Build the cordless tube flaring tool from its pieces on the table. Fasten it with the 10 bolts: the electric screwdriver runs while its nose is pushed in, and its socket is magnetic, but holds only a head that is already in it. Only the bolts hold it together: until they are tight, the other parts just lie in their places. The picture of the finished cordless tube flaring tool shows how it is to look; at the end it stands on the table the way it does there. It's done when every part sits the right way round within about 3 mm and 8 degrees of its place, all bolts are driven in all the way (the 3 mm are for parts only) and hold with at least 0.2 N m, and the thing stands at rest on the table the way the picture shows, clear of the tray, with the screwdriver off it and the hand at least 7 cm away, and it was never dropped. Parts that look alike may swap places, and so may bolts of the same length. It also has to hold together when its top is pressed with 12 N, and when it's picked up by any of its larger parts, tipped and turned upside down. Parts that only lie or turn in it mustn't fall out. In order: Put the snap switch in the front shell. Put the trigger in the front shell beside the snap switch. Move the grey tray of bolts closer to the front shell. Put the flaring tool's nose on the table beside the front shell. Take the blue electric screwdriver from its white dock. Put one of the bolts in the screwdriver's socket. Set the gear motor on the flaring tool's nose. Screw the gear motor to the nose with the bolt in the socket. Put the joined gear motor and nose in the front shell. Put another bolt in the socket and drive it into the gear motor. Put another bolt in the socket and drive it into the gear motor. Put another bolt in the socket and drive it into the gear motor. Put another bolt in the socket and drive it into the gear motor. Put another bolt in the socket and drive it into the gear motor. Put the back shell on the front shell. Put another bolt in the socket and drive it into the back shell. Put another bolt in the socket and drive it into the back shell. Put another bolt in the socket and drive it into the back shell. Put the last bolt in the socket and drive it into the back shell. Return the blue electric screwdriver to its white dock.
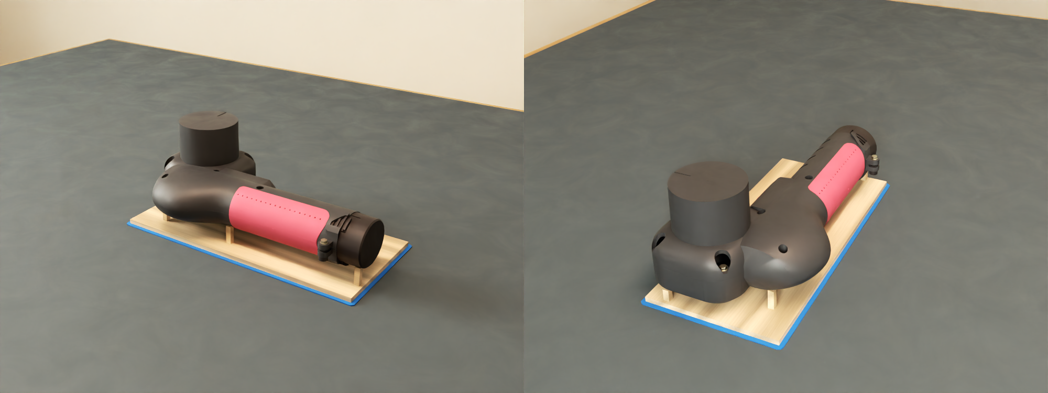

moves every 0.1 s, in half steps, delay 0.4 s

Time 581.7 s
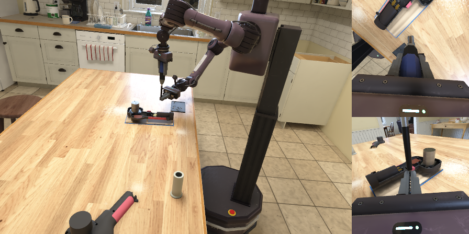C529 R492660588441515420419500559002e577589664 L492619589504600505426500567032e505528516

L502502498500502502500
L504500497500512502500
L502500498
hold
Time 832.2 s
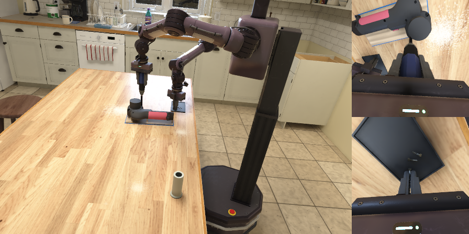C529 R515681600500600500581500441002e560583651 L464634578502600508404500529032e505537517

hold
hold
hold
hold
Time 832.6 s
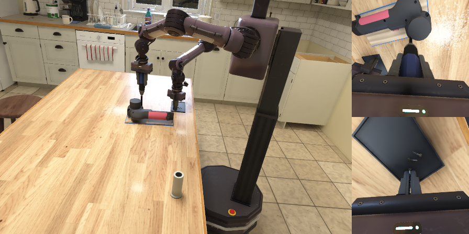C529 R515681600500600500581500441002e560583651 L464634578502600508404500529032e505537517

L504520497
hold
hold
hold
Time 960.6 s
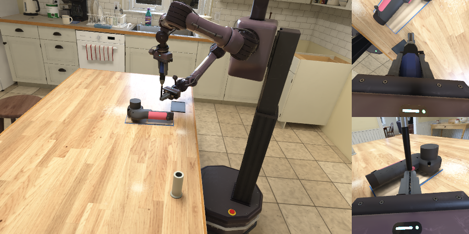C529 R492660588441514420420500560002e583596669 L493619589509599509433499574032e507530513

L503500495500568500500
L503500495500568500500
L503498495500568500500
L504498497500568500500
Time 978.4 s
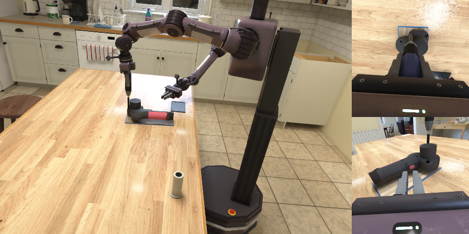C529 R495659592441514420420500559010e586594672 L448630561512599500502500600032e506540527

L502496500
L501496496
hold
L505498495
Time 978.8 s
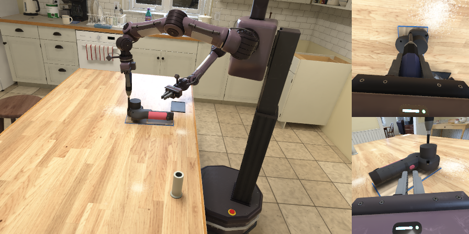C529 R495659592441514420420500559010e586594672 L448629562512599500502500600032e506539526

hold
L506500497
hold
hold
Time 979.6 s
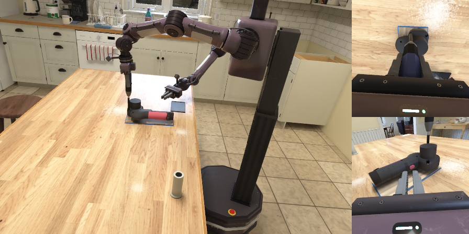C529 R495659592441514420420500559010e586594672 L448630561512599500502500600032e505540526

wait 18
L504500499
L504506499
L506510499
L506510497
L506514497
L504514497
L504512497
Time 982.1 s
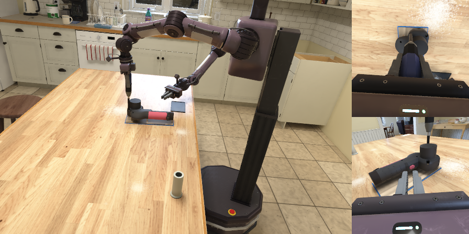C529 R495659592441514420420500559010e586594672 L448631562512599500502500600032e505541527

L504514497
L504516497
L504518497
L504520497
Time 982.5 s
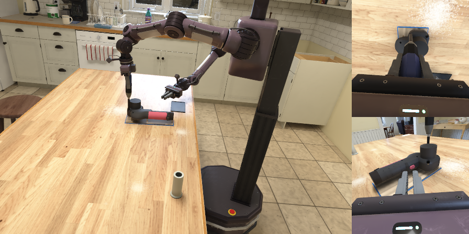C529 R495659592441514420420500559010e586594672 L448632562512599500502500600032e505542527

hold
hold
hold
hold
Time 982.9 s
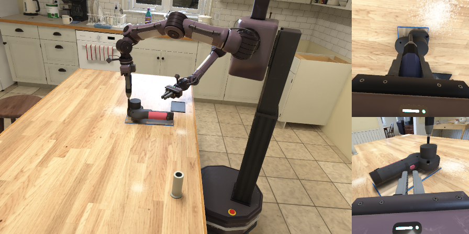C529 R495659592441514420420500559010e586594672 L448633562512599500502500600032e505542528

hold
hold
hold
L504520497
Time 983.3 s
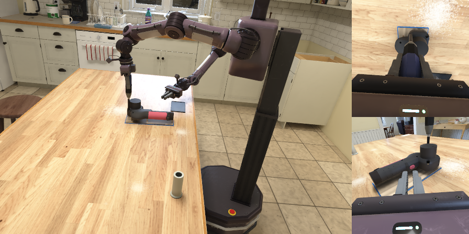C529 R495659592441514420420500559010e586594672 L448633562512599500502500600032e505542528

hold
hold
L506518497500500502500
hold
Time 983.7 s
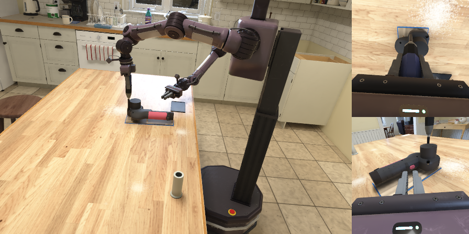C529 R495659592441514420420500559010e586594672 L448633562512599500502500600032e505542528

L504520497
hold
hold
hold
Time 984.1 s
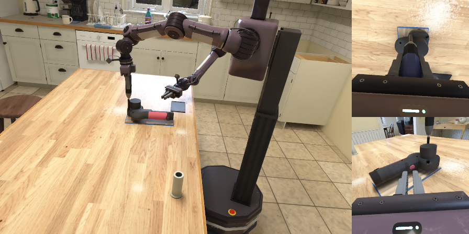C529 R495659592441514420420500559010e586594672 L448633562512599500502500600032e505542528

hold
hold
L503520495
hold
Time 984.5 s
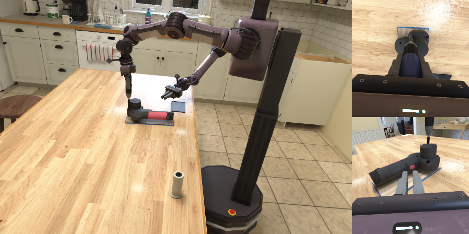C529 R495659592441514420420500559010e586594672 L448633562512599500502500600032e505542528

hold
hold
hold
hold
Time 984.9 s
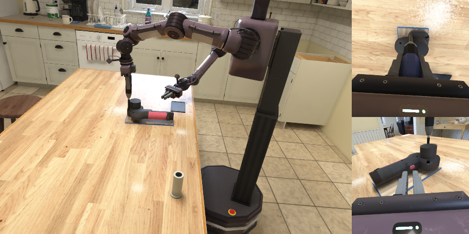C529 R495659592441514420420500559010e586594672 L448633562512599500502500600032e505542528

L504520497
hold
hold
hold
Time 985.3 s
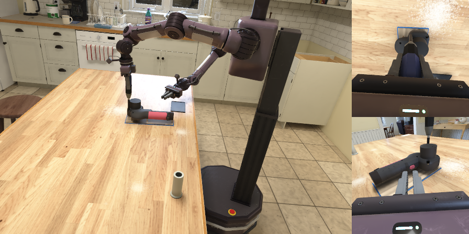C529 R495659592441514420420500559010e586594672 L448633562512599500502500600032e505543528

hold
hold
hold
hold
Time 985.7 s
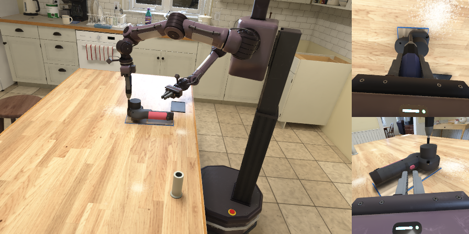C529 R495659592441514420420500559010e586594672 L448634562512599500502500600032e505543528

L504520497
hold
hold
hold
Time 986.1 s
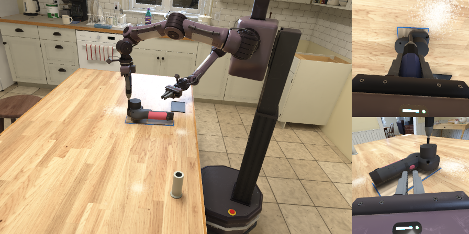C529 R495659592441514420420500559010e586594672 L448634562512599500502500600032e505543528

L504520497
L505522495
hold
L504520497
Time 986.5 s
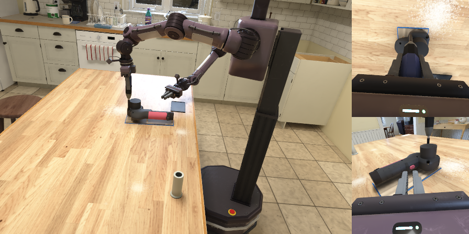C529 R495659592441514420420500559010e586594672 L448634562512599500502500600032e505543528

L504520497
hold
L504522497
hold
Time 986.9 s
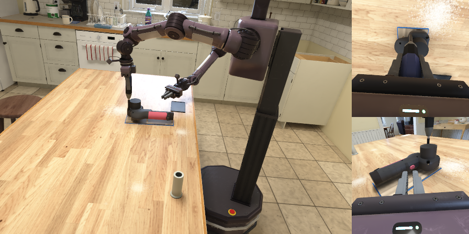C529 R495659592441514420420500559010e586594672 L448634562511599500501500600032e505543527

L504520497
hold
hold
hold
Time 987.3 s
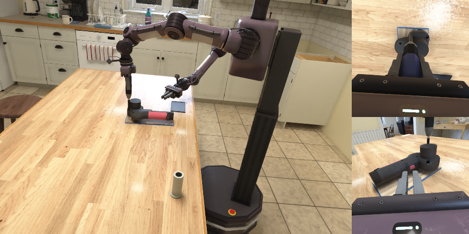C529 R495659592441514420420500559010e586594672 L448634562512599500502500600032e505543528

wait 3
Le497556507
hold
L503522495
hold
hold
R500500498
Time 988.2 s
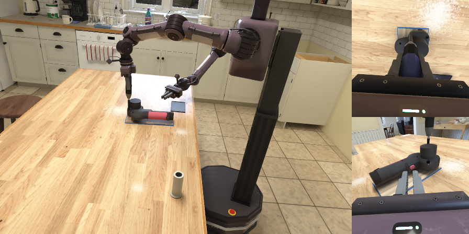C529 R495659592441514420420500559010e586594672 L448634562511599499502501600032e505547529

hold
hold
hold
hold
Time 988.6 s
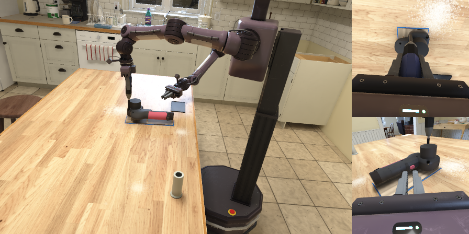C529 R495659592441514420420500559010e586594672 L448634562511599500502500600032e505548528

hold
hold
hold
hold
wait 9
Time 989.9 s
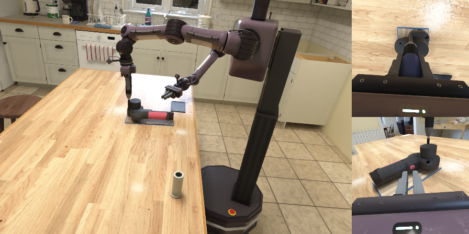C529 R495659592441514420420500559010e586594672 L448634562511599500502500600032e505548528

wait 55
R501500508504502497500 L504514497
R506498523511506492500 L503504495
R514496544520512484500 L503490495e500486500
R522492565528518477500 L503472493e502474502
R529488580534522472500 L501456492e505468505
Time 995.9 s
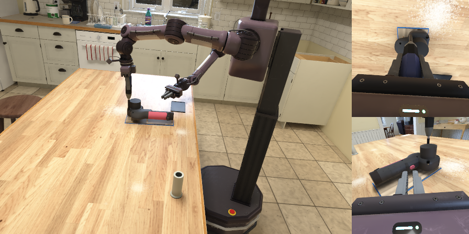C529 R495659592441514421420500560010e586594672 L448634562511599500502500600032e505548528

R534488589537522469500 L498440490
R533486594539524469500 L501442492e510470521
R532488598539526469500 L501460494
R531488594539526469500 L501476494
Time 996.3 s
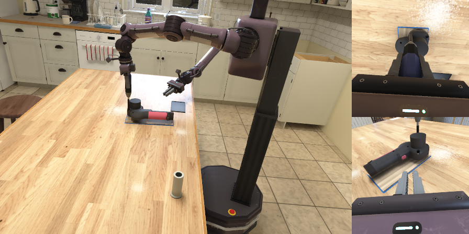C529 R498658604436536432427500568010e590584680 L447631561512599500502500600032e505545527

R528488586536524471500
R522490569528518477500
R517492548520512484500
R509494527513508492500
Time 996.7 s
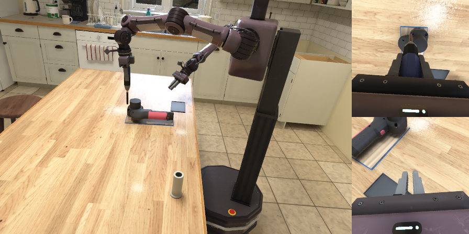C529 R505655626438567459441494580010e600568690 L446620560511599500502500600032e506538528

hold
R502500500
hold
hold
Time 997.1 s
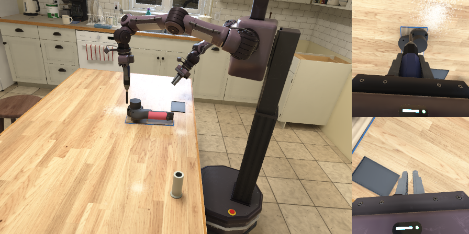C529 R509653639445581481450486585010e603561691 L446620560512599500502500600032e506537528

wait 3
B499504500
B496510500
B494517500
B492524500
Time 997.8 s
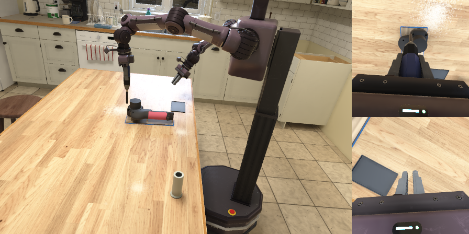C529 R509653640446582482450486586010e603561691 L446620560512599500502500600032e506537528

L506498489502500500500 B489531500
B487536500
B485541500
B483547501
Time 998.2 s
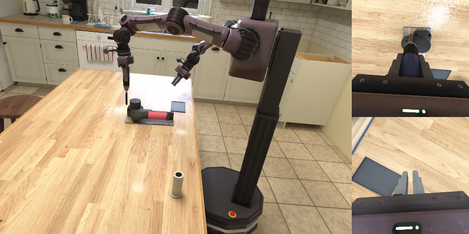C529 R509653635446582482450486586010e603561687 L446620555511599499502500600032e506537524

B482551500
B481555500
B479559500
B478562501
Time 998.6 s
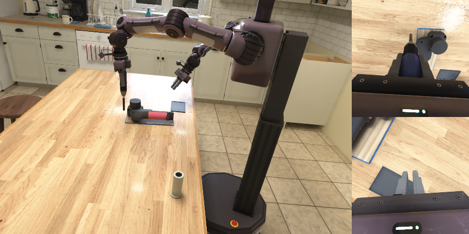C529 R508653616446582482450486586010e602561671 L445620536512599500502500600032e505537506

B478563501
B477565500
B477566500
B477567500
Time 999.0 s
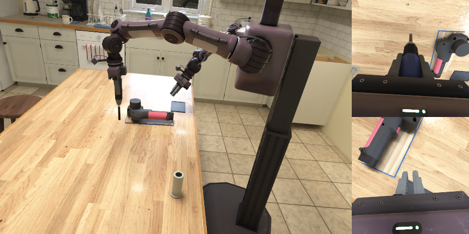C529 R507653590446582482450486586010e601561645 L444620510512599500502500600032e505537481

B477566500
B477565500
B478562501
B479560501
